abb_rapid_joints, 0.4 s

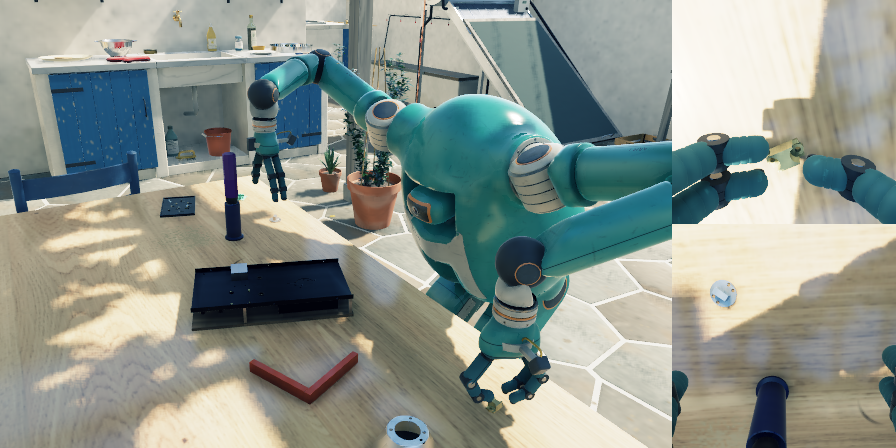R joints 91 117 -58 130 108 -82 -51, 367 -375 132, 0 0 -100, 0 100 0, 126, tips 0 -75 146, 12 74 147, -12 74 147. L joints 92 119 -83 133 -87 63 18, 338 407 23, 0 0 -100, 95 -32 0, 20, tips 0 20 130, 12 -17 131, -12 -17 131. Torso joints 356. Base. Camera 895 831 590, -48 -78 -39, -86 52 1
T_ROB_R: MoveAbsJ [91.4,116.8,-58.3,129.8,108.5,-81.8,-51.0], vmax, fine, tool0;
T_ROB_R: g_MoveTo 126.1;
T_ROB_R: Set_thumb [0.0,-74.9,145.6];
T_ROB_R: Set_index [11.5,73.6,146.7];
T_ROB_R: Set_middle [-11.5,73.6,146.7];
T_ROB_L: MoveAbsJ [91.7,118.7,-83.4,133.3,-87.0,63.0,18.5], vmax, fine, tool0;
T_ROB_L: g_MoveTo 19.9;
T_ROB_L: Set_thumb [0.0,20.0,129.7];
T_ROB_L: Set_index [11.5,-17.0,130.6];
T_ROB_L: Set_middle [-11.5,-17.0,130.6];
Set_torso [356.4];
Set_base [0.0,0.0,0.0];

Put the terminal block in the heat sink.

T_ROB_R: MoveAbsJ [91.4,116.7,-58.2,129.9,108.2,-81.9,-50.8], vmax, fine, tool0;
T_ROB_L: MoveAbsJ [90.9,118.1,-84.0,132.9,-88.0,61.9,18.8], vmax, fine, tool0;
T_ROB_L: g_MoveTo 14.7;
T_ROB_L: Set_thumb [0.0,17.3,129.4];
T_ROB_L: Set_index [11.5,-17.1,130.4];
T_ROB_L: Set_middle [-11.5,-17.1,130.4];
